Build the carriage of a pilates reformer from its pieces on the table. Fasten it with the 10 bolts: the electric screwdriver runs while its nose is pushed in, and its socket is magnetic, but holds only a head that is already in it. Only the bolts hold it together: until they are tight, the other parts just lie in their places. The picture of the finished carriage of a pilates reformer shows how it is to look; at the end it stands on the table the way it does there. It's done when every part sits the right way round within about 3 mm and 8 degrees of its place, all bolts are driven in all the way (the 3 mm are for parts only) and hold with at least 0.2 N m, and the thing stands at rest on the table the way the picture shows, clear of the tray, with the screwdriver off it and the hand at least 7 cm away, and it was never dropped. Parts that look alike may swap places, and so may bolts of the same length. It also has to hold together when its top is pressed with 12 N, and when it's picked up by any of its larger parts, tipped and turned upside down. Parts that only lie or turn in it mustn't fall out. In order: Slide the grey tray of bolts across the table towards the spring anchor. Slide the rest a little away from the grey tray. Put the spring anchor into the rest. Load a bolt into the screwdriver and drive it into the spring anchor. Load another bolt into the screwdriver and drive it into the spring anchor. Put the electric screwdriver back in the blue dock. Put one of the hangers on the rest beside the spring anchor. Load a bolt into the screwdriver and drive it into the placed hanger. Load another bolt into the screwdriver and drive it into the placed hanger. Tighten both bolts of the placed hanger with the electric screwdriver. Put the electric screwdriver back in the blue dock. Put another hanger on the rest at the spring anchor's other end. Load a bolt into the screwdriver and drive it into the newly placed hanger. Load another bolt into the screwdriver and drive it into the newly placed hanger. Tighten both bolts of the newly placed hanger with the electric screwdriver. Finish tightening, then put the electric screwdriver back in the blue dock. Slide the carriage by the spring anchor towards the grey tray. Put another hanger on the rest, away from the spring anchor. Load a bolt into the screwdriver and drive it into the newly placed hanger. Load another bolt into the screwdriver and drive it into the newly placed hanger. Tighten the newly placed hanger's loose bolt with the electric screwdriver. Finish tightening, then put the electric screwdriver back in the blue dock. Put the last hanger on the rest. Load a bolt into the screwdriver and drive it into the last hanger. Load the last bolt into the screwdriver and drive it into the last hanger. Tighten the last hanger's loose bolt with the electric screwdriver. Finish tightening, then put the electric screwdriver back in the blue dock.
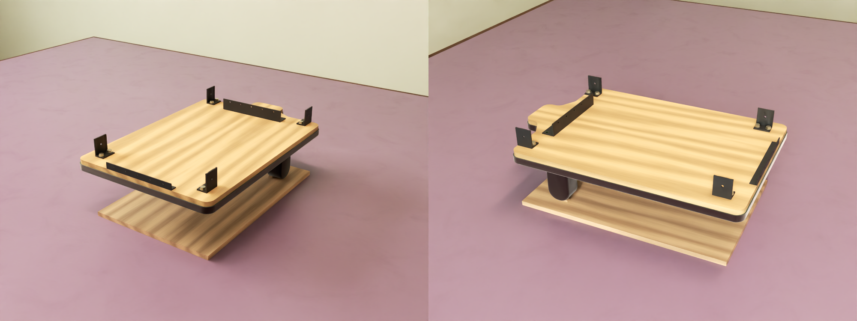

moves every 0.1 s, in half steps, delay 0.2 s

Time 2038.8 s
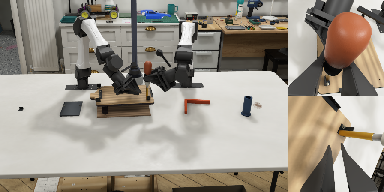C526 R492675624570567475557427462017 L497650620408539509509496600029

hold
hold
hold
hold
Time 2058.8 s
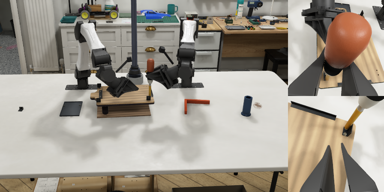C526 R489670626576565508544459420017 L500648622409541507507501600029

R510504489403484513500
R508496482416488511500
R506492478432492508500
R502490480449496505500
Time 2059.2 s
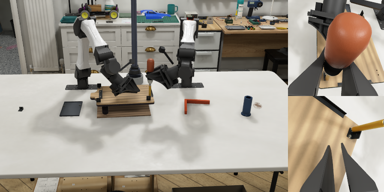C526 R490674629571569489554436445017 L500648622409541506507501600029

hold
hold
hold
hold
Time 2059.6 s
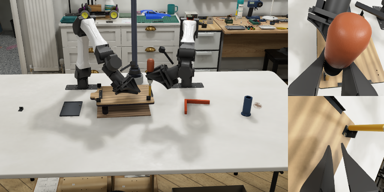C526 R491675627570568477556428459017 L500648622409541506507501600029

hold
hold
hold
hold
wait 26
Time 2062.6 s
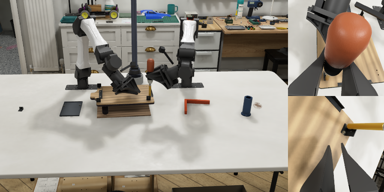C526 R491675626570567475557427461017 L500649622409541507508501600029

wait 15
L498474501490502506500
hold
hold
L498474501
L498474501488504507500
hold
L498474501
hold
L498474501490502506500
hold
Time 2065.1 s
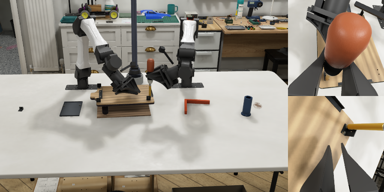C526 R491675626570567475557427461017 L500649622409541507508502600029

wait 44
L497476499492502507500
L498482497496502509500
L498490492501502509500
L498492492
L495494491503502510500
L495498491502502508500
L497502490501500506500
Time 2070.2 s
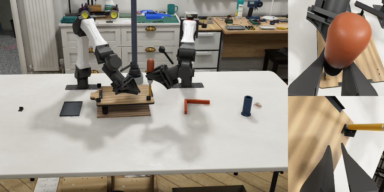C526 R491675626570567475557427461017 L500650622409541507508502600029

L498510489504500502500
L498522489503500498500
L500540488507500491500
L503562489510498485500
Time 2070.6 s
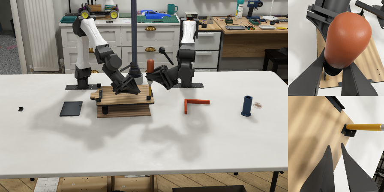C526 R491675626570567475557427461017 L500650622409541507508501600029

L507576489510498478500
L510586489512498474500
L508560493508498482500
L502522496501500490500
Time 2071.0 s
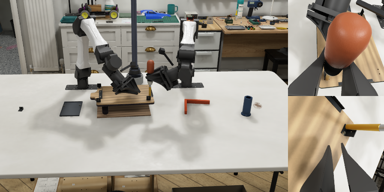C526 R491675626570567475557427461017 L500651622409541507508500600029

L499486503496500500500
L497460507491502508500
L498452508489502509500
L498450508487502510500
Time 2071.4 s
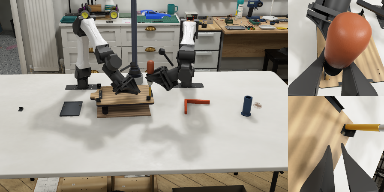C526 R491675626570567475557427461017 L500651622409541507508500600029

hold
hold
hold
hold
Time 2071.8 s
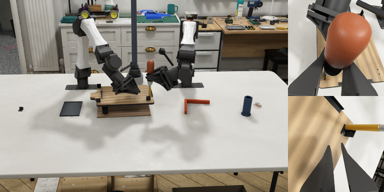C526 R491675626570567475557427461017 L500650622409540508508500600029

hold
hold
hold
hold
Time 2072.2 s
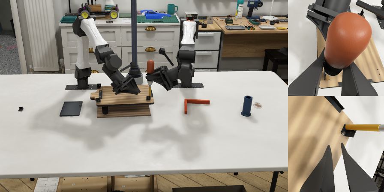C526 R491675626570567475557427461017 L500650622409540508508500600029

hold
hold
hold
hold
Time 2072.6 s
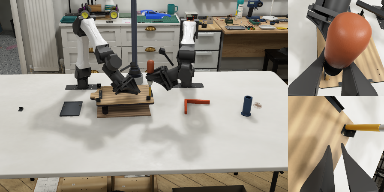C526 R491675626570567475557427461017 L500650622409540508508500600029

hold
hold
hold
hold
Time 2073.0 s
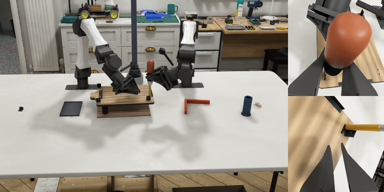C526 R491675626570567475557427461017 L500650622409540508508500600029

hold
hold
hold
hold
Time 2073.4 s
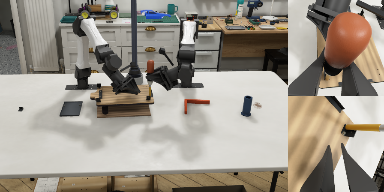C526 R491675626570567475557427461017 L500650622409540508508500600029

hold
hold
hold
hold
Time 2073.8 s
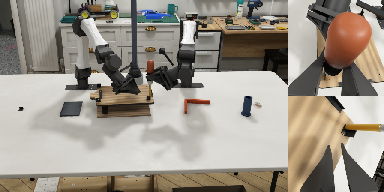C526 R491675626570567475557427461017 L500650622409540508508500600029

hold
hold
hold
hold
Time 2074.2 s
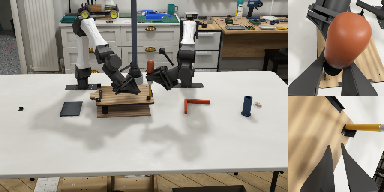C526 R491675626570567475557427461017 L500650622409540508508500600029

hold
hold
hold
hold
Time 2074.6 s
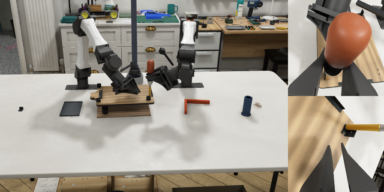C526 R491675626570567475557427461017 L500650622409540508508500600029

hold
hold
hold
hold
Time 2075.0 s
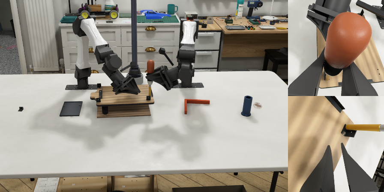C526 R491675626570567475557427461017 L500650622409540508508500600029

hold
hold
hold
hold
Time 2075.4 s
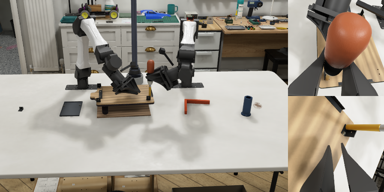C526 R491675626570567475557427461017 L500650622409540508508500600029

hold
hold
hold
hold
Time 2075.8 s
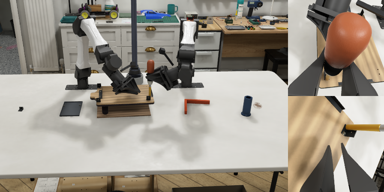C526 R491675626570567475557427461017 L500650622409540507508500600029

L498474504491500505500
L501522497501500495500
L500560493510498485500
L504580491514498480500
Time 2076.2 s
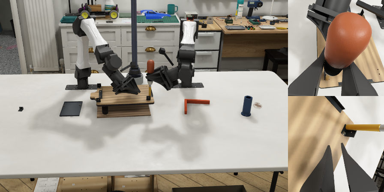C526 R491675626570567475557427461017 L500650622409540507508500600029

L505588492516498476500
L507588491
hold
L506580494
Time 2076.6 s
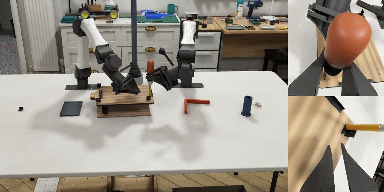C526 R491675626570567475557427461017 L500651622409541507508500600029

L506580494
hold
L505554497510500485500
L500492504497502499500
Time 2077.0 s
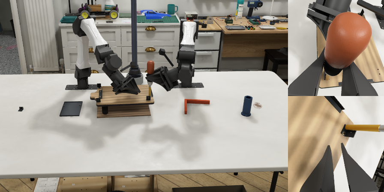C526 R491675626570567475557427461017 L500652621409541508508499600029

L499448510488502512500
L497442511487502513500
L497444511
hold
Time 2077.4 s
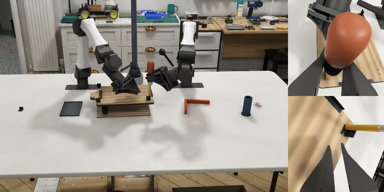C526 R491675626570567475557427461017 L500651622409540508508499600029

hold
hold
hold
hold
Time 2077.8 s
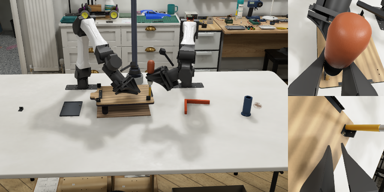C526 R491675626570567475557427461017 L500650622408539508508499600029

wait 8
L498454508
L499494503496500500500
L500546496506500487500
L503574493511498479500
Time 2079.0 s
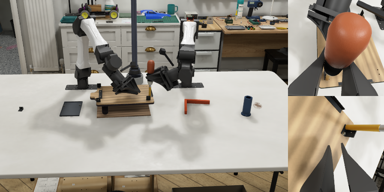C526 R491675626570567475557427461017 L500650622408539508508499600029

L507592491514498476500
L507594491515498475500
L508588493514500476500
L504532500503500489500
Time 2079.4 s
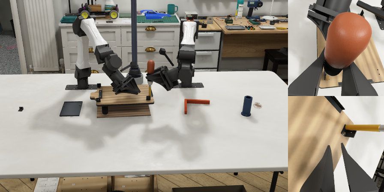C526 R491675626570567475557427461017 L500651622409540508508499600029

L501466509490502506500
L500446512486502511500
L498446513
L497452511
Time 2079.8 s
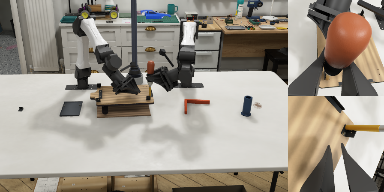C526 R491675626570567475557427461017 L501651621409540508508498600029

L497452511486502508500
hold
L499454510
hold
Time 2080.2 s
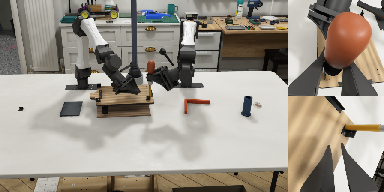C526 R491675626570567475557427461017 L501650622408539508508499600029

hold
hold
hold
hold
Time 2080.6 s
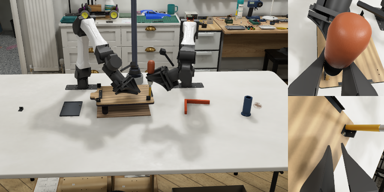C526 R491675626570567475557427461017 L501650622408539508508499600029

hold
hold
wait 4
L498474508490502503500
L499520498500500493500
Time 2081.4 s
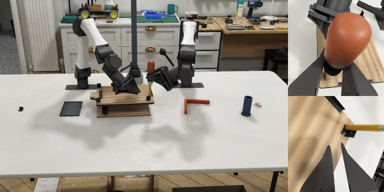C526 R491675626570567475557427461017 L501650622408539508508499600029

L500560493509500483500
L502582492512500477500
L505592492514500473500
L505590492
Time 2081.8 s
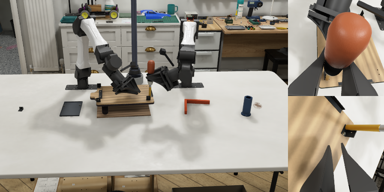C526 R491675626570567475557427461017 L501651622408539508508499600029

L502558496508500482500
L499492503496502498500
L497448507486502508500
L496442509485502509500
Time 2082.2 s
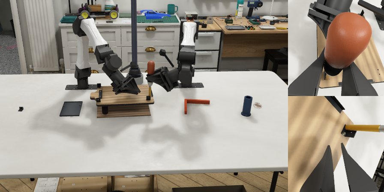C526 R491675626570567475557427461017 L500652621409540508508498600029

L496446509485502509500
hold
hold
hold
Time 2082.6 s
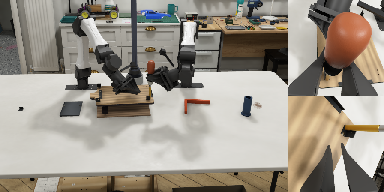C526 R491675626570567475557427461017 L501650622408539508508498600029

hold
hold
hold
hold
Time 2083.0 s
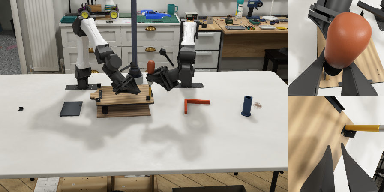C526 R491675626570567475557427461017 L500650622408539508508498600029

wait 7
L496468505489502504500
L499516498499500494500
L500560493506500483500
L502580492512500477500
L502590492512500474500
L505590492514500473500
L502562496508500479500
L499498503495502496500
L495448508485502509500
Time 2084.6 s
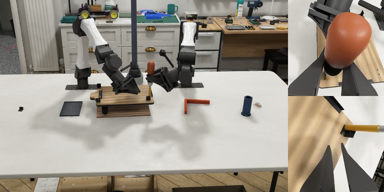C526 R491675627570567475557427461017 L500652621409540508508497600029

L496438509483502510500
L496440509482502508500
hold
hold
